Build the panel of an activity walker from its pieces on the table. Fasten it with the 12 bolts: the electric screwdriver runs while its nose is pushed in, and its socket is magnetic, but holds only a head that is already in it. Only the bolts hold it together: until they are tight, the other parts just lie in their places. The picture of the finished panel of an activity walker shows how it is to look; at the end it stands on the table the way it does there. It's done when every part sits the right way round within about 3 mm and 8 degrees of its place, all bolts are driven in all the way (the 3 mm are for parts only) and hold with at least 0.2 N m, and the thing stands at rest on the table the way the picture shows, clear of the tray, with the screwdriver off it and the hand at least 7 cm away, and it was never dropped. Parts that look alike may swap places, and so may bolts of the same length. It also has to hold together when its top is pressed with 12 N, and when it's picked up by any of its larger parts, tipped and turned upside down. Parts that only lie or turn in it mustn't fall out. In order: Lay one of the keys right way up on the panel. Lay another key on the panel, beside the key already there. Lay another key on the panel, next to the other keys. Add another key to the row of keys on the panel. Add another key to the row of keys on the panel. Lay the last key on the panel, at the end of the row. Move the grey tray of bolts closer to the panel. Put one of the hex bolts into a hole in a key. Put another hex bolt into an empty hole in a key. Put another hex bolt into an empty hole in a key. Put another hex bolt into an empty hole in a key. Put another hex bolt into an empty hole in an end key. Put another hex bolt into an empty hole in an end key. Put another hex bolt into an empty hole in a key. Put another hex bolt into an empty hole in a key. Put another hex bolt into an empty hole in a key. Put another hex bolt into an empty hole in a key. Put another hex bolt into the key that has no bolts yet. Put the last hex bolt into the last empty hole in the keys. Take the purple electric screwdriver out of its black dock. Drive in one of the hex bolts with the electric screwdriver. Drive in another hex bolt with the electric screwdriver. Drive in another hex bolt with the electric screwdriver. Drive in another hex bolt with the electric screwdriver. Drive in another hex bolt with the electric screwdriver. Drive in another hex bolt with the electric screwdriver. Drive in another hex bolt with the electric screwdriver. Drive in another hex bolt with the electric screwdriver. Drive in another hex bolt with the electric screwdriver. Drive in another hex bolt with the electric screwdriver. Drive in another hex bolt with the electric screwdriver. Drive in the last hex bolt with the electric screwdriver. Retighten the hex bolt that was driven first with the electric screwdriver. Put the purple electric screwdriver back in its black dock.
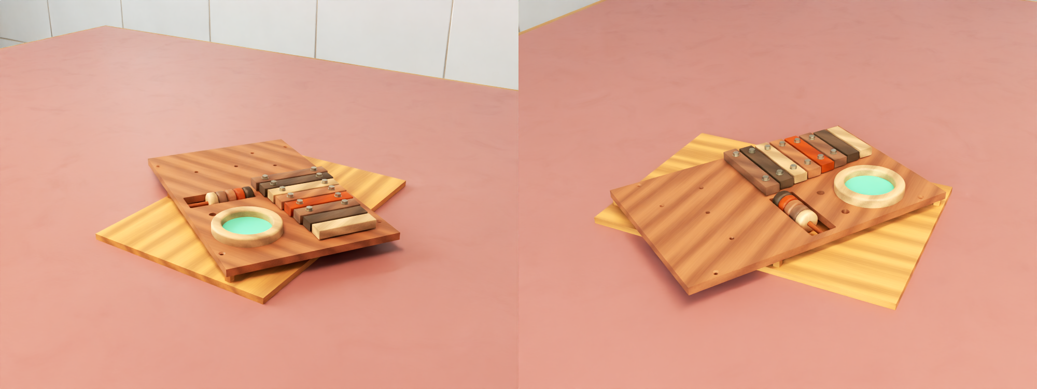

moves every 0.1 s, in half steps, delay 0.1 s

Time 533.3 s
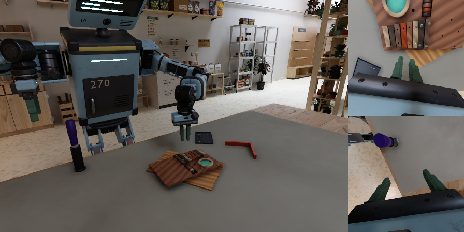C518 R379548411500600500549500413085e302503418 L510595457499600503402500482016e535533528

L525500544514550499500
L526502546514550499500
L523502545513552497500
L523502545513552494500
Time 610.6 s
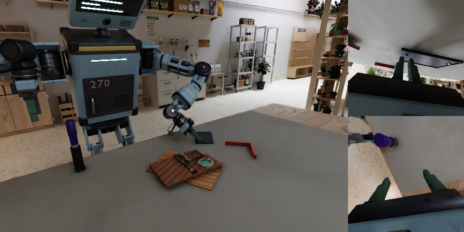C518 R379548411500600500549500413085e302503418 L532611490572569491513500599012e539528536

L502506499500510500500e501504514
L500506500500506500500
L500504500500502500497e500510513
L500502503
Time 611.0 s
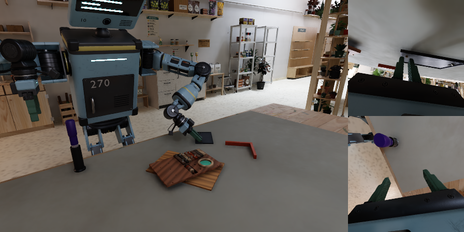C518 R379548411500600500549500413085e302503418 L532612489571569487519500598008e539529539

L501502507
hold
hold
L500504500
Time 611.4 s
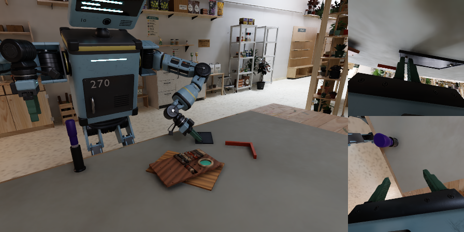C518 R379548411500600500549500413085e302503418 L532612490571569487519500598008e540529540

L500506500
L500506500
L500504500
hold
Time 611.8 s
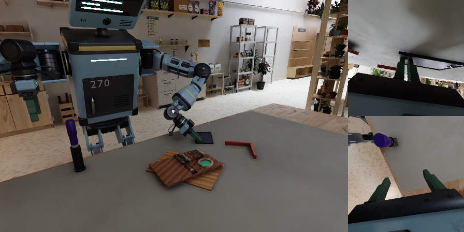C518 R379548411500600500549500413085e302503418 L532613490571569487519500598008e539530540

L500502500500500500492
hold
hold
hold
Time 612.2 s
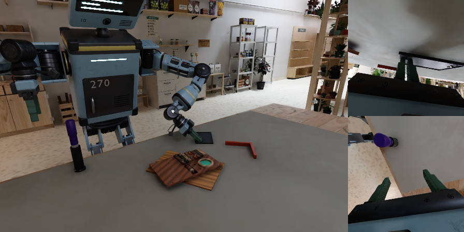C518 R379548411500600500549500413085e302503418 L532613490571569487519500598006e539530540

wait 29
L500498500
L500494500500500503500
L499484496501498504500
L499474488503498510500
L497464477502494519500
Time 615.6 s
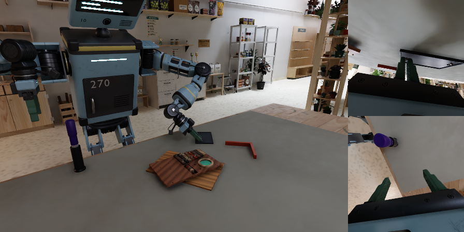C518 R379548411500600500549500413085e302503418 L532610489568572488518500598006e540527541

L494458469504492528500
L493458459507490538500
L492460451508488545500
L489464445506486549500
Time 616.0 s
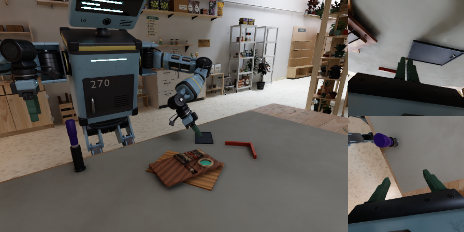C518 R379548411500600500549500413085e302503418 L531601480547588496510499599006e542519542

L488472440504486550500
L488484440503486552500
L487492442503486552500
L487498442500486551500
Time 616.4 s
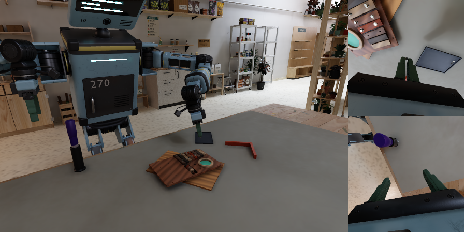C518 R379548411500600500549500413085e302503418 L528597467511599501500499600006e542517537

L488502440497486551500
L488504440495486552500e488520466
L488508443495486552500
L489512445494486548500
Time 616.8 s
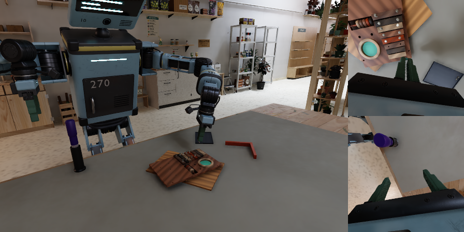C518 R379548411500600500549500413085e302503418 L526597454471596497489500599006e539522529

L489518450494488543500
L492520458494490538500
L495522468495492529500
L495520478496494518500
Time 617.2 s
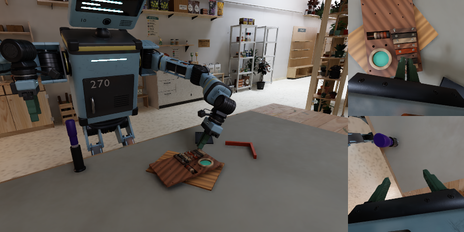C518 R379548411500600500549500413085e302503418 L524601444446583490482500598006e533531520

L497518487497496510500
L499514496
L500508500
L500504500
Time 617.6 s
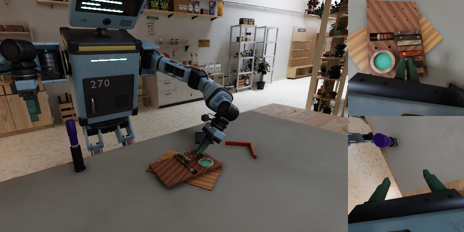C518 R379548411500600500549500413085e302503418 L524604443442581488480500598006e531534518

hold
hold
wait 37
L500502500
hold
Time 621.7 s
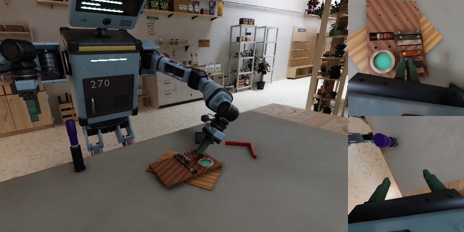C518 R379548411500600500549500413085e302503418 L524605443442581488480500598006e531534518

L500504500
hold
L500504500
hold
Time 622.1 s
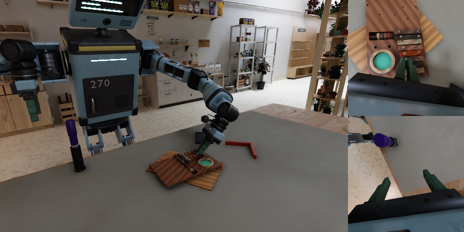C518 R379548411500600500549500413085e302503418 L524605443442581488480500598006e531535518

L500504500
L500504500
L500506500
hold
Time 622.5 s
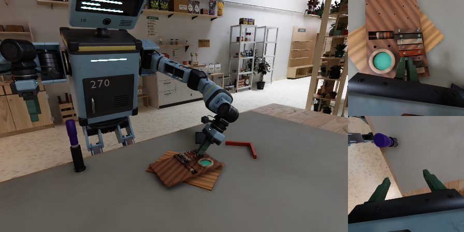C518 R379548411500600500549500413085e302503418 L524606443442581488480500598006e530535517

hold
hold
hold
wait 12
L500500500500500500515
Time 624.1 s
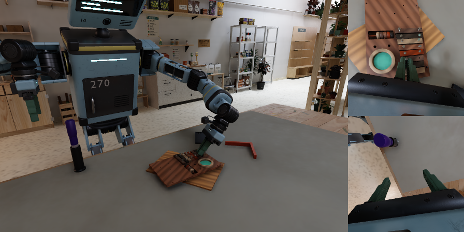C518 R379548411500600500549500413085e302503418 L524607443442581488480500598006e530535517

L500500500500500500506
hold
hold
hold
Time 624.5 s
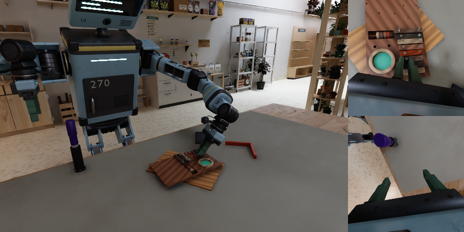C518 R379548411500600500549500413085e302503418 L524607443442581488480500598012e530535517

L498498501
L498492501
L500488500
L502484506500500497500
L502478516503500490500
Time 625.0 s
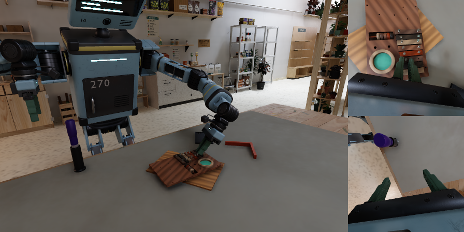C518 R379548411500600500549500413085e302503418 L524605443442581488480500598012e531535518

L505474529505502483504e530464538
L507474548504504476500
L510478564505504468500
L512482577508506458500
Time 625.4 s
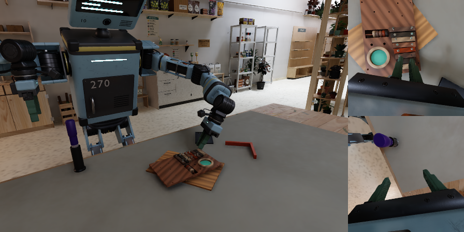C518 R379548411500600500549500413085e302503418 L524600449453588491481500598016e537528526

L514488588508506453500
L514490591507506451500
L514492591507508451500
L513496594507508451500e508474555
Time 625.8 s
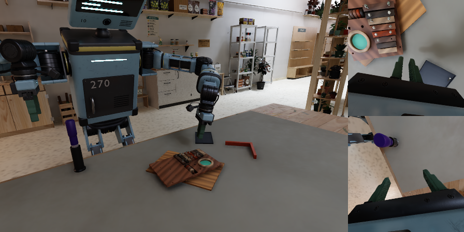C518 R379548411500600500549500413085e302503418 L527597468485599497485500599016e542519543

L515502593507506451500
L515506590506506449500
L516512592506506449500
L518518590504506451500
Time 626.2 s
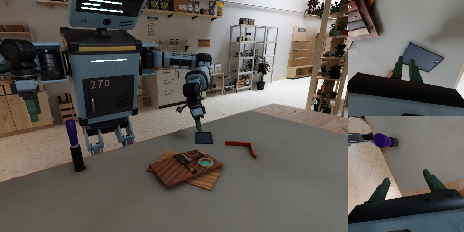C518 R379548411500600500549500413085e302503418 L530597489523597502490500600016e543515555

L517526589504506451500
L513532584504506453500
L511534573502506460500
L509534559500506467500
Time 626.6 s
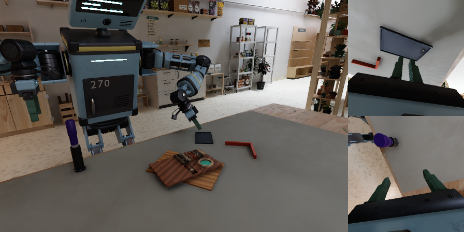C518 R379548411500600500549500413085e302503418 L534602508556583503495500600016e542520562

L506530543501504476500
L503524526500502484500e497518487
L503518513501500492500
L502512503
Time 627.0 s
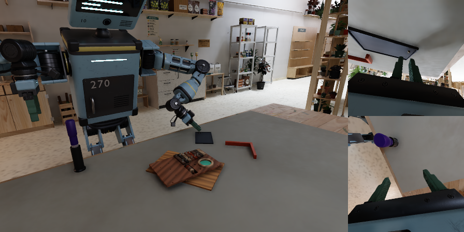C518 R379548411500600500549500413085e302503418 L535609518571570502498500600016e541526562

L500508500
hold
hold
L500500500
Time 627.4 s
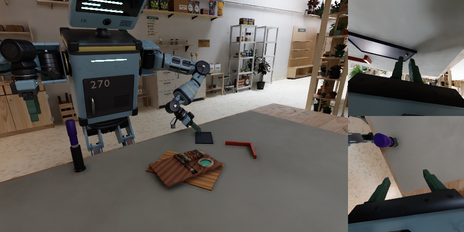C518 R379548411500600500549500413085e302503418 L535610519572569502497499600016e541527560

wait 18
L500500500500498500496
L500502500500494500500
L497504500500492500500
L497506500500492500500
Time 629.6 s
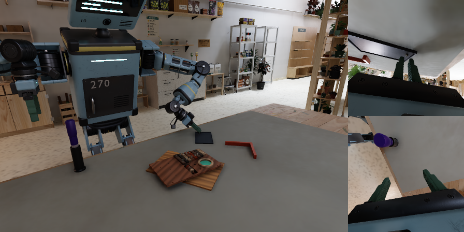C518 R379548411500600500549500413085e302503418 L535611519572569504495499600012e541527560

L499506498500494500500
L500506500500496500500
L500504500500498500497
L500502497
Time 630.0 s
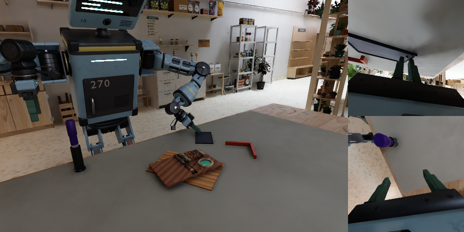C518 R379548411500600500549500413085e302503418 L535612519572569507491500600011e541529558

L499500496
L499500496
L500502497
L500506500
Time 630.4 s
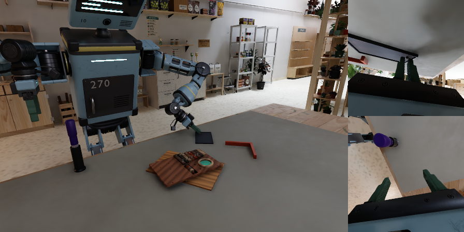C518 R379548411500600500549500413085e302503418 L535612518572569507491499600008e541529557

hold
L500504500
L500502500500500500492
hold
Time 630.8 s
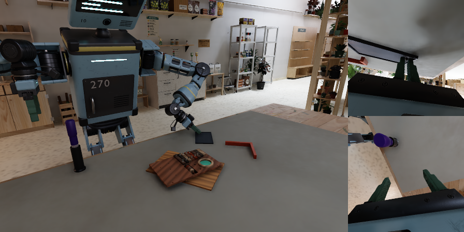C518 R379548411500600500549500413085e302503418 L535613518572569507491500600006e540530557

hold
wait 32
L501498502
L500492497498500501500
L498482491499500506500
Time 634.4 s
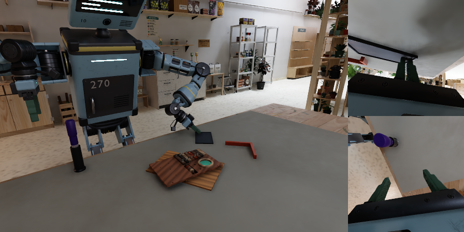C518 R379548411500600500549500413085e302503418 L535612518571570507491500600006e541529558

L495472481499500511500
L492464468498500520500
L488458453498500530500
L486456437498500540500
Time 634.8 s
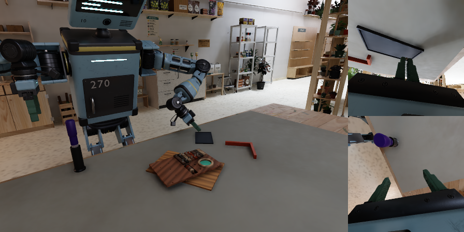C518 R379548411500600500549500413085e302503418 L533606512563577506491500600006e541525559

L482460425498500545500
L480468419496500549500
L480476416495500552500e504472476
L481484415495500552500
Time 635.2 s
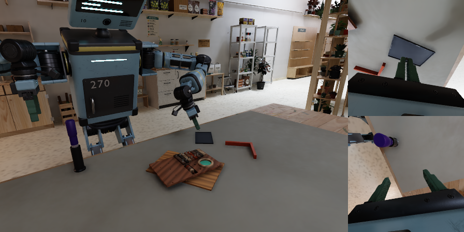C518 R379548411500600500549500413085e302503418 L529598496533594504491499600006e543518559

L480492416495500552500
L478500418495500552500
L478502418495500552500
L478506418495500552500
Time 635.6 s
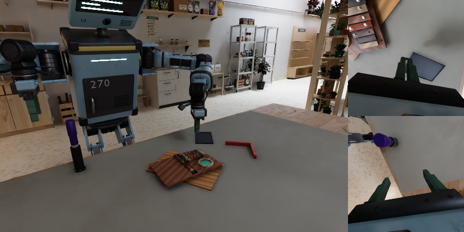C518 R379548411500600500549500413085e302503418 L525597475489599500491499600006e543517547

L478510418495500552500
L481514421496498549500
L483518430496498544500
L488520443494500535500
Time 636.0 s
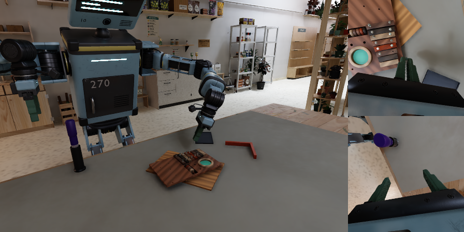C518 R379548411500600500549500413085e302503418 L521599459457590497491499600006e540523536

L492520458495500527500
L495518474498500517500
L496516485499500508500
L499512496
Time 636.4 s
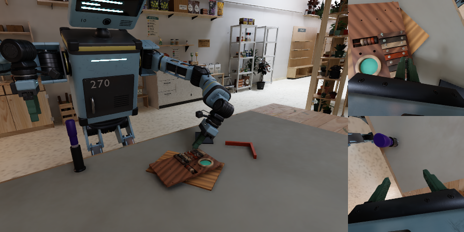C518 R379548411500600500549500413085e302503418 L519603451441580495491500600006e534532524

L500508500
hold
hold
hold
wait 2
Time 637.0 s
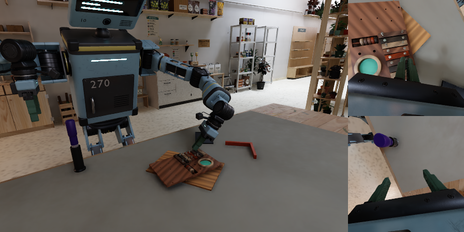C518 R379548411500600500549500413085e302503418 L519604451441580495491500600006e534533524

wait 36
L500502500
L500504500
L500504500
L500504500
L500504500
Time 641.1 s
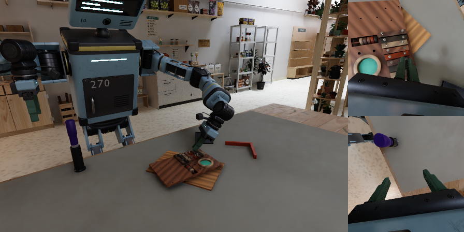C518 R379548411500600500549500413085e302503418 L519605451441580495491500600006e534533524

L500504500
L500504500
L500506500
Le500496497
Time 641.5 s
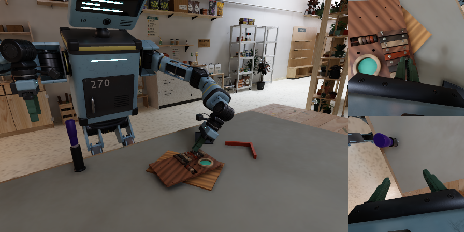C518 R379548411500600500549500413085e302503418 L519606451441580495491500600006e534534523

L498502501
hold
L500500500
hold
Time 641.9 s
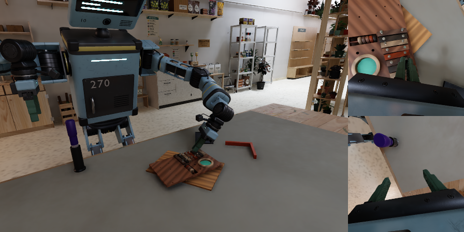C518 R379548411500600500549500413085e302503418 L519607451441581495491500600006e534533523

hold
hold
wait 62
L500500500500500500514
L500500500500500500506
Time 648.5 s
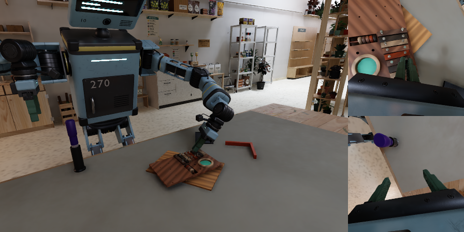C518 R379548411500600500549500413085e302503418 L519607451441580495491500600007e534533523

hold
L500498500
L500494500
L500484500
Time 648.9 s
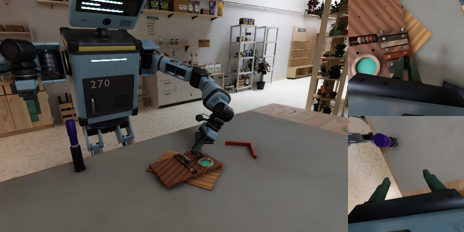C518 R379548411500600500549500413085e302503418 L519606451441580495491500600012e534533523

L500476500
L500470500
L500466500
L500468500
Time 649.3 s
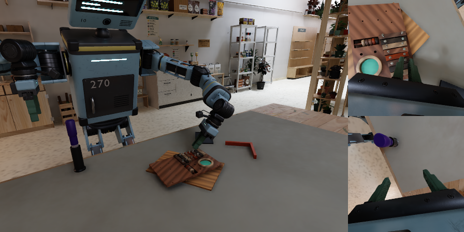C518 R379548411500600500549500413085e302503418 L519601451441581495491500600012e536530525

L500476500
L500488500
L500496500
hold
